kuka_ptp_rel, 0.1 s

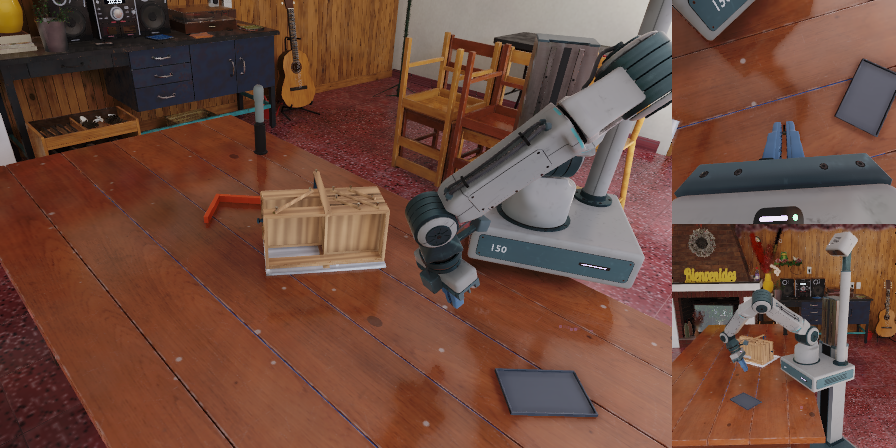R joints -12 49 -53 114 42 70 -25, 394 -148 99, -33 29 -90, 66 75 0, 6. Torso joints 506. Base. Camera 1136 -188 679, -83 -22 -52, -29 96 4

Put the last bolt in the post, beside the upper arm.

PTP_REL {A1 0.72, A2 -1.48, A3 -2.31, A4 1.56, A5 0.58, A6 -2.18, A7 -1.72}
GRIP(3.4)
SET_torso({t1 -1.1})
